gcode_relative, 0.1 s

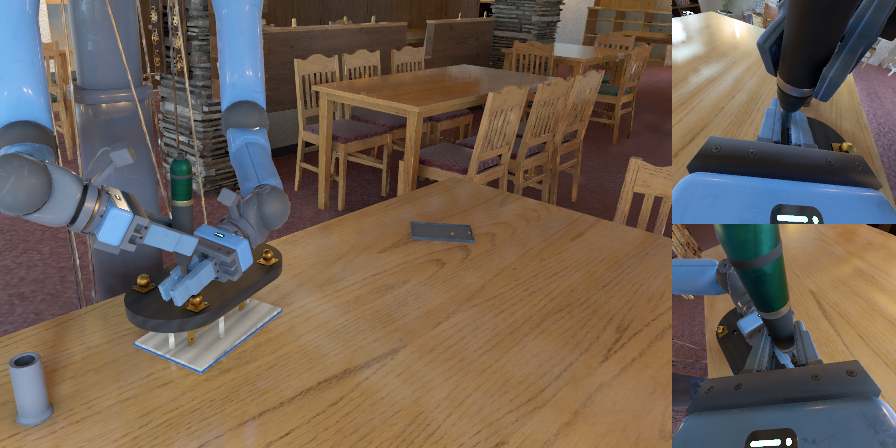R 528 -107 216, 11 87 -49, 99 -14 -3, 30. L 533 -127 139, 33 -89 -30, -93 -36 3, 14. Base. Camera 1291 -403 573, -74 55 -38, 58 81 3

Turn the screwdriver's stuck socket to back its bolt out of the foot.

T1 G91 G1 X-0.9 Y1.7 Z0.2 A-1.2 B-0.8 C0.1 S0.0
T2 G91 G1 X0.6 Y0.6 Z-0.3 A-0.9 B-0.4 C0.8 S0.0
